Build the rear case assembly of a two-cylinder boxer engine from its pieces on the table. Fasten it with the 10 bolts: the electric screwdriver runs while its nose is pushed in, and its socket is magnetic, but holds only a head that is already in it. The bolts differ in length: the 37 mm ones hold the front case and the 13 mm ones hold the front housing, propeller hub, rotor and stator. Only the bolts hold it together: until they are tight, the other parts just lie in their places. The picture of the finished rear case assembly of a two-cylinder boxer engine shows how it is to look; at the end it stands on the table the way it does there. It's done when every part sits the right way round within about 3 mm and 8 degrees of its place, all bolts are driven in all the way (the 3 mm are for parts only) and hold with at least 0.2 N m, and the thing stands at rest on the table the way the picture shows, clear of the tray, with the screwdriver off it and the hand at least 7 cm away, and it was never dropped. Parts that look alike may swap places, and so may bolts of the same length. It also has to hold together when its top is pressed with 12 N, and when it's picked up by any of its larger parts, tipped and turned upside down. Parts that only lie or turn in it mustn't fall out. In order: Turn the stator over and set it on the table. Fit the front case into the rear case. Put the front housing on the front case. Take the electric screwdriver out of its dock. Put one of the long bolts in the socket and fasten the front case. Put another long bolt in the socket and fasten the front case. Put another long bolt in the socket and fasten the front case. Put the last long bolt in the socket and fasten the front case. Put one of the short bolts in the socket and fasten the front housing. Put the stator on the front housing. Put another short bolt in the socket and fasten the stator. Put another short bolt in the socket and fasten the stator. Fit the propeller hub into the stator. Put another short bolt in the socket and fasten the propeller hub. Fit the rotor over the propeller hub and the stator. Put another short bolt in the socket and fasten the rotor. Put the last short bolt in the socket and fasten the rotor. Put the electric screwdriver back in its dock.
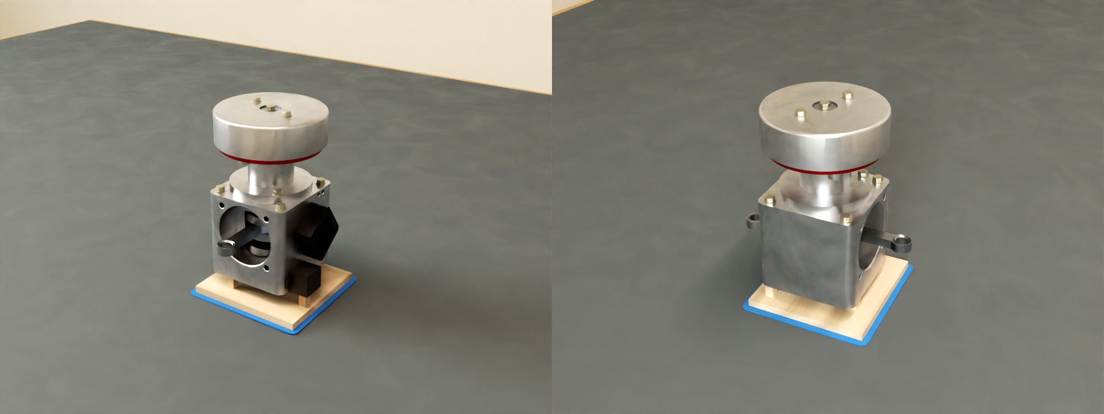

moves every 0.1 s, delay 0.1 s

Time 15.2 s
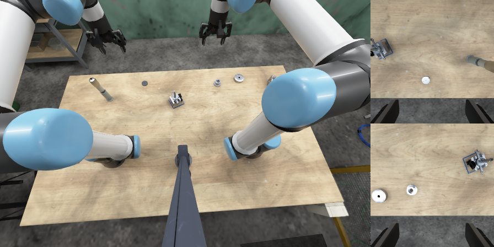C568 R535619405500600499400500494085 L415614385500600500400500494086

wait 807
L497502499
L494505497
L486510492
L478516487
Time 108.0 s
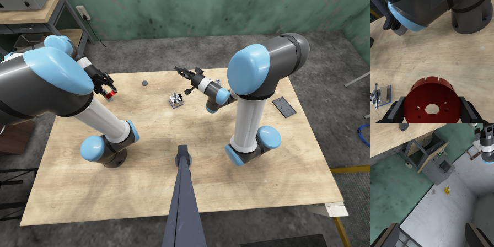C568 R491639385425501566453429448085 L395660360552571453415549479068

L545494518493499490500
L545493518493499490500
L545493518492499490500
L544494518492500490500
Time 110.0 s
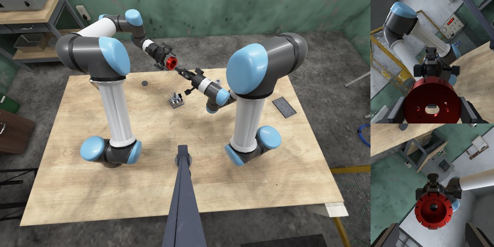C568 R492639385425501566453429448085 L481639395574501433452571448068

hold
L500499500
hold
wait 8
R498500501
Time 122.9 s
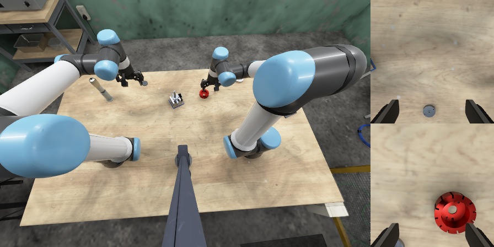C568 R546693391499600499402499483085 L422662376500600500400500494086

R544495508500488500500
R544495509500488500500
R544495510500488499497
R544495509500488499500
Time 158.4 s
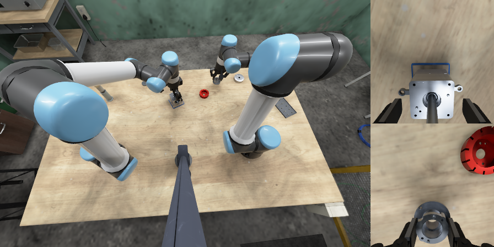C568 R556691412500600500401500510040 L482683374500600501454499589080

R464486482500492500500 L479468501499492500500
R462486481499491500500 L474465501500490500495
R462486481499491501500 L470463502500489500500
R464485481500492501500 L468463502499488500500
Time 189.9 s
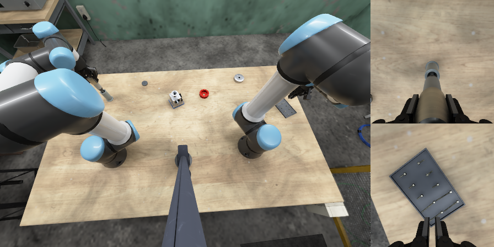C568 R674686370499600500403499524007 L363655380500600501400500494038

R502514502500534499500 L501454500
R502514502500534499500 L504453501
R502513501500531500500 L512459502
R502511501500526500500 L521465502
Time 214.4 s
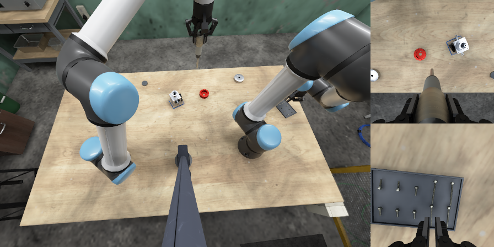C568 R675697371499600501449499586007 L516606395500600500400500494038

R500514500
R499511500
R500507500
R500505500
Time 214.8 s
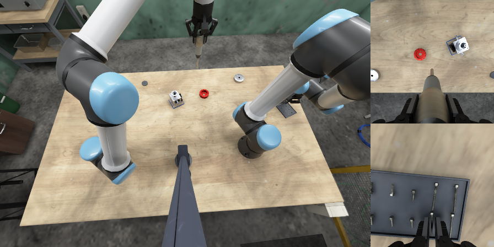C568 R675702371499600501449499586007 L516606395500600501400500494038

R500503500
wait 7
R500500500
hold
hold
hold
hold
hold
R500500500500501500493
hold
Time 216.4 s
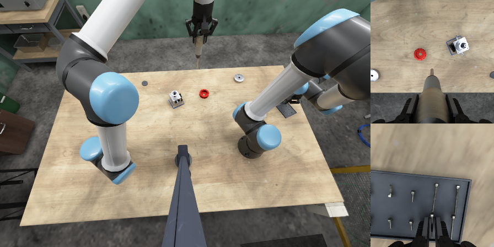C568 R675703371499600501449499586007 L516606395500600500400500494038

hold
hold
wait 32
R500499500
R499496500
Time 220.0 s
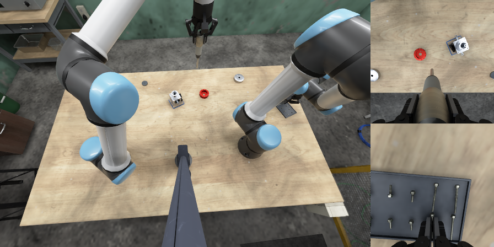C568 R675703371499600501450499587002 L516606395500600500400500494038

R497492500499500500500
R491487501498499502500
R482485503497499505500
R471486505496500507500
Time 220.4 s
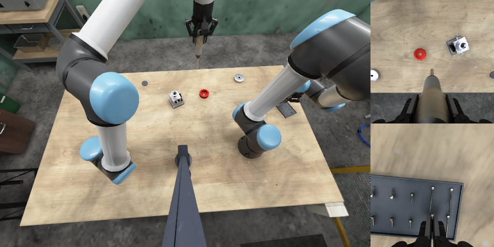C568 R672698371497600499449500586002 L516606395500600500400500494038

R462489507495500509500
R456489508493500511500
R453489508493500512500
R452489507493500513500
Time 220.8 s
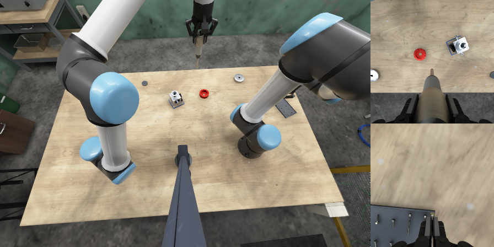C568 R655693374484598490449500586002 L516606395500600500400500494038

R452490507493500513500
R454490507493500513500
R455490507493500512500
R455490507493500512500
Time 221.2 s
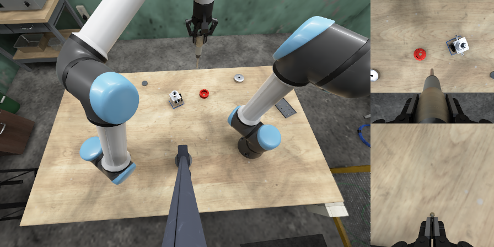C568 R634689377468592480449501586002 L516606395500600500400500494038

R455490507494500512500
R454489507494501513500
R452489507493501513500
R452489508493500513500
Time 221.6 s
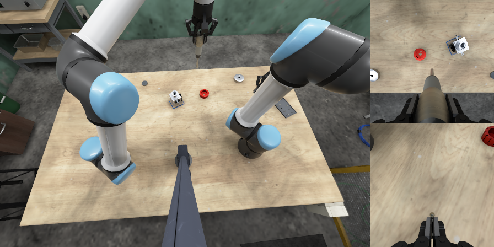C568 R614684380453583472449501586002 L516606395500600501400500494038

R453489508493500513500
R453489508493500513500
R454490508493501512500
R455490508493501512500
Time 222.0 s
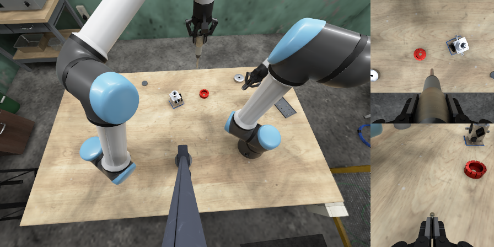C568 R594679383440571463448501586002 L516606395500600501400500494038

R455490508493501513500
R454490508493501513500
R453490508493500513500
R452489508493500513500
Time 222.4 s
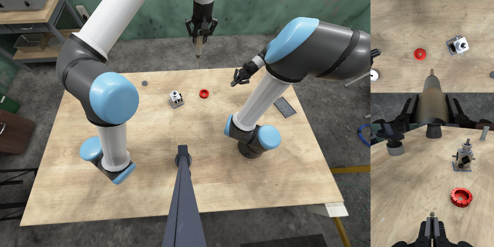C568 R574674387429555456448501586002 L516606395500600501400500494038

R453489508493501512500
R454489508493501512500
R455490508493501512500
R455490508493501512500
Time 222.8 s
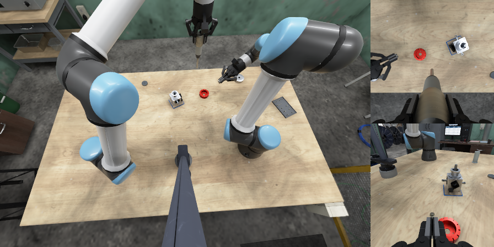C568 R553669390421538451448501585002 L516606395500600501400500494038

R455489508494501512500
R453489508493501513500
R454489508493501513500
R458491508493501512500
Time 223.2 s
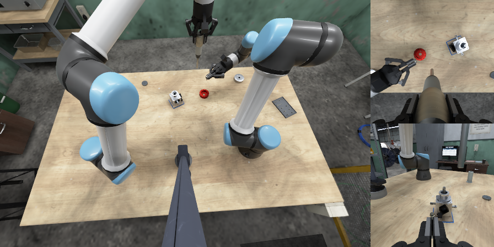C568 R533664393417519448448501585002 L516606395500600501400500494038

R464492507494501510500
R475495505496501507500
R486498503498501504500
hold
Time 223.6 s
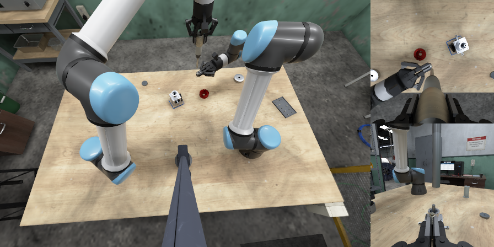C568 R519661396415506448448501585002 L516606395500600501400500494038

R499500500499500501500
R500500500
hold
L500499500
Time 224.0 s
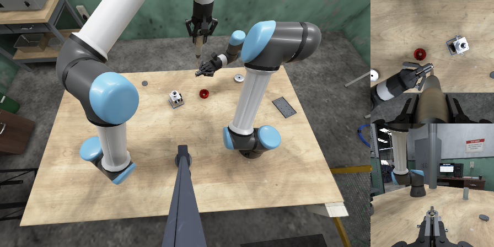C568 R519661396415504448448501585002 L516606395500600500400500494038

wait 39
L500501500
L500505500
L500509500
L500513499
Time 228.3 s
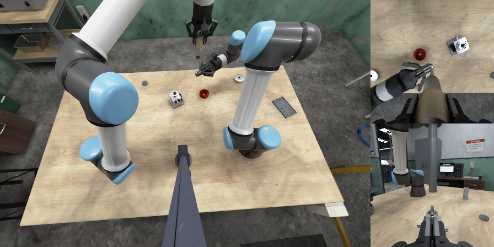C568 R519661396415504448448501585002 L516608395500600500400500494038

L499515499
L499512499
L500508500
R500499500 L500504500
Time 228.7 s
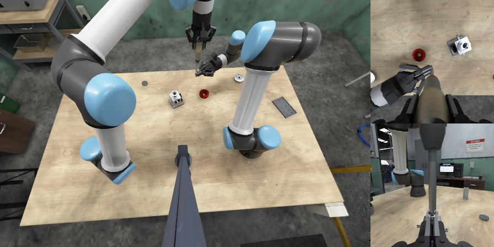C568 R519661396415504448448501585002 L516614395500600500400500494038

L500503500
L500501500
L500501500
hold
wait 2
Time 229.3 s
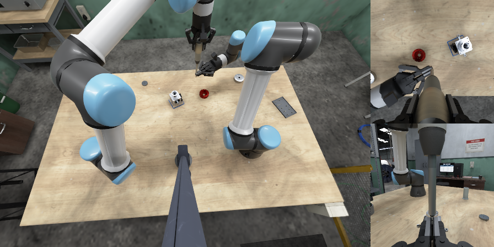C568 R519661396415504448448501585002 L516616395500600500400500494038

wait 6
L500502500
L500503500
L501504500
L501504500
L501505500
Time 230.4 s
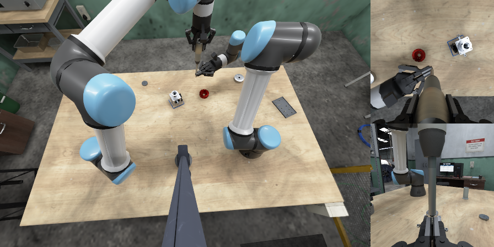C568 R519661396415505448448501585002 L516616395500600500400500494038

L501505500
hold
L500504500
hold
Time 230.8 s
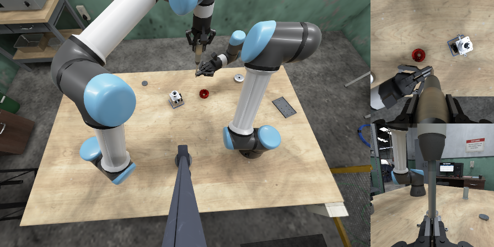C568 R519661396415505448448501586002 L517617395499600501400500494038

L500502500
L500499500
L500497500
L500498500
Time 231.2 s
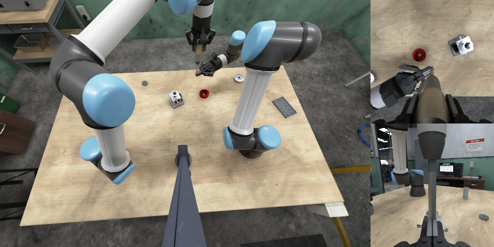C568 R519661396415504448448501585000 L517617395500600501400500494038

hold
hold
hold
hold
hold
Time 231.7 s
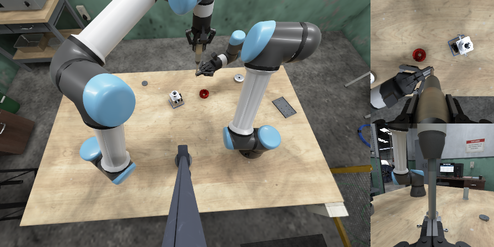C568 R519661396415504448448501585000 L517617395500600501400500494038

hold
hold
hold
hold
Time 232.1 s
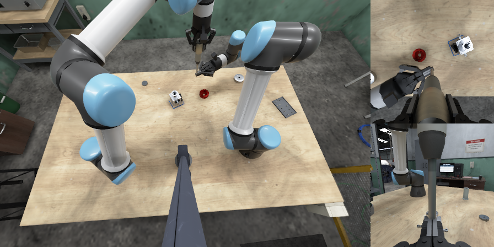C568 R519661396415504448448501586000 L517616395500600500400500494038

hold
hold
hold
hold
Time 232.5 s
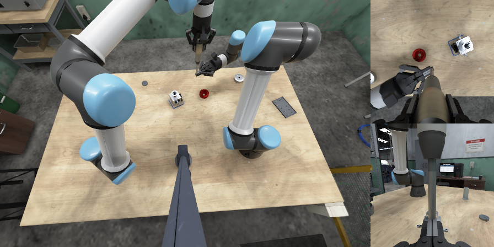C568 R519661396415504448448501585000 L517617395500600501400500494038

R500500500500500500514
R500500500500500500508
hold
hold
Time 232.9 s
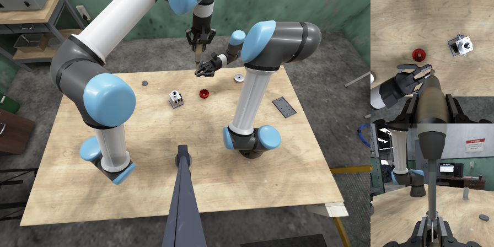C568 R519661396415504448448501585013 L517617395500600500400500494038

hold
R501500501
R504500503
R508499505
R513499508
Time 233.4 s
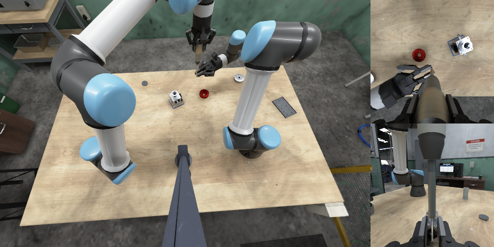C568 R519661397415504448448501585014 L517617395500600500400500494038

R519501508501500499500 L498500498
R524503506502500497500 L495501495
R530504501503501494500 L489503490
R536507496504501491500 L482506484
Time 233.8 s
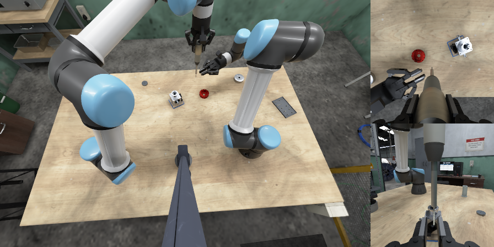C568 R527661400415507448448500586014 L516617394500600500400500494038

R539509492506501489500 L476509479
R541510490507501488503 L472510475
R543510489507500487500 L470511473
R543511488506500487500 L471510473
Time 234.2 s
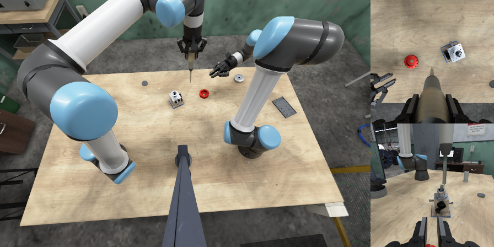C568 R545665397416523451450501587014 L505622385500600500400500494038

R543511488507501486496 L473512475
R543511489507501486495 L476513478
R543511489507500486500 L482514483
R544511488507500486500 L489514489
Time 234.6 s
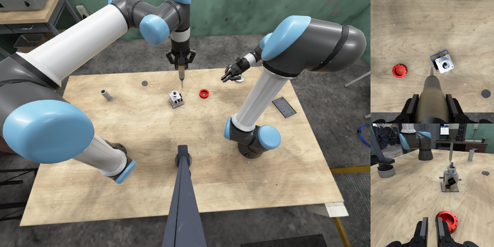C568 R564670392421543456452502588012 L494628374500600501400500494038

R544511488507500486500 L495512495
R543511489507500487500 L498507498
R543510489506500487503 L500503500
R544510489506500486503
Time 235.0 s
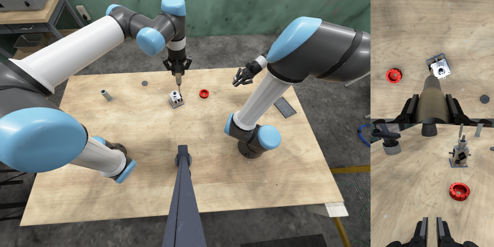C568 R583675386430561462454502589012 L490633371500600500400500494038

R544511489507501486495 L500500500
R543511489507501486500
R544511489506500486500
R544511490506500486500
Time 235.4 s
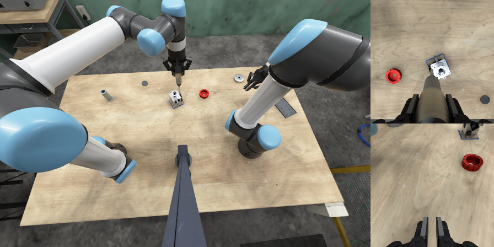C568 R602680381443576470456502590010 L490634371500600500400500494038

R544511490507500486500
R545511489507500486500
R544510490506501487500
R545511490506501486500
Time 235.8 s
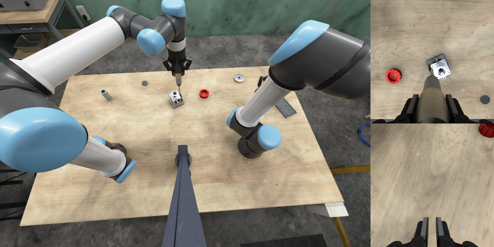C568 R622685377458588479457502590010 L490634371500600500400500494038

R545511490507500486500
R544511489507500486503
R544510489506501486500
R545510490506501486495
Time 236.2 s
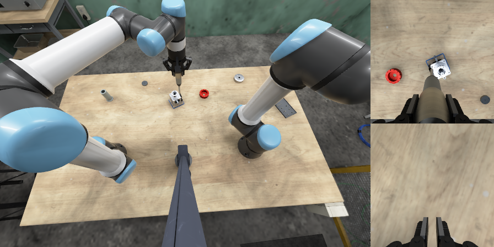C568 R641690372475596488459500591014 L490634371500600500400500494038

R543510490506501487500
R538509491506500488500
R530507493505500490500
R520504496503500493500
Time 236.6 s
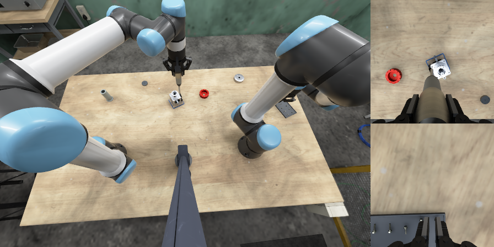C568 R660694368493600497460499592009 L490634371500600500400500494038

R510502498501500496500
hold
R501500500
hold
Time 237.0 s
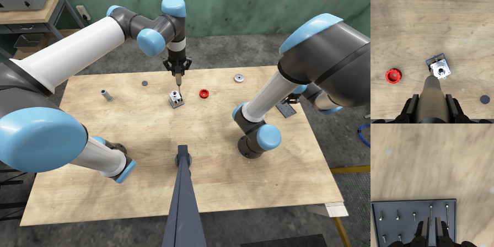C568 R665695367499600500460500592008 L490634371500600500400500494038

hold
hold
hold
hold
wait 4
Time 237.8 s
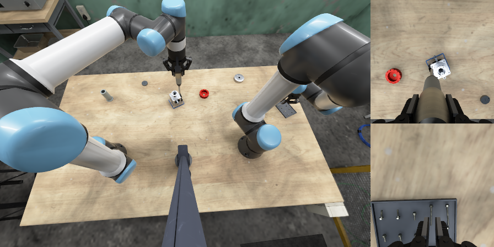C568 R665695367499600500460500592008 L490634371500600500400500494038

hold
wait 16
L500501500
L500503500
L499504500
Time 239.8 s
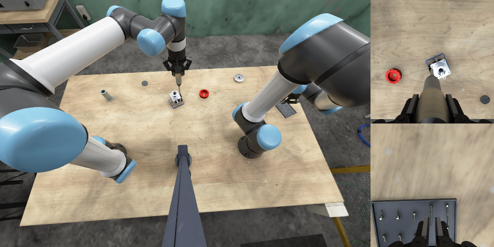C568 R665695367499600500460500592008 L490634371500600501400500494038

L499504500
L500503500
L500502500
L500502500
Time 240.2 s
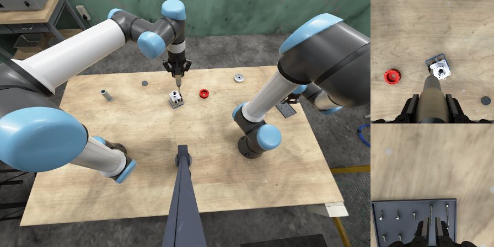C568 R665695367499600500460500592008 L490636371500600500400500494038

L500502500
L500502500
L500503499
L500504500
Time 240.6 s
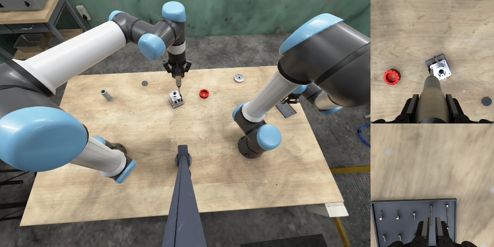C568 R665695367499600500460500592008 L490637371500600500400500494038

L500505500
L500505500
L500504500
L500504500
